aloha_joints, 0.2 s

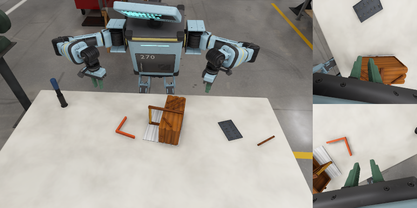R joints 116 66 -77 122 100 -102 77, 401 -309 1051, 0 1 -100, -34 -94 0, 27. L joints 112 66 -72 123 99 -105 122, 399 312 1052, 0 1 -100, 91 -42 0, 17. Torso joints 438. Base. Camera 1283 69 1823, -70 -4 -71, -5 100 0
[1.951, 1.155, -1.256, 2.141, 1.721, -1.827, 2.138, 0.15, 2.028, 1.156, -1.351, 2.133, 1.740, -1.785, 1.347, 0.25, 0.438, 0.000, 0.000, 0.000]

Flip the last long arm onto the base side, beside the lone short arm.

[1.951, 1.153, -1.256, 2.141, 1.722, -1.828, 2.140, 0.15, 2.028, 1.158, -1.351, 2.132, 1.740, -1.785, 1.344, 0.25, 0.438, 0.000, 0.032, 0.002]
